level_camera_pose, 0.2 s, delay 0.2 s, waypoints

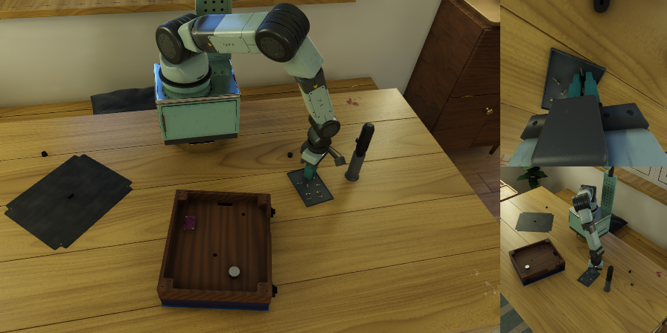R 242 958 873, -3 100 2, 59 0 81, 10. Camera 973, 3 73 68, 100 -5 0
R560739468497600502559500581010

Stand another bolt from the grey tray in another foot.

R560739468497600502560500580000
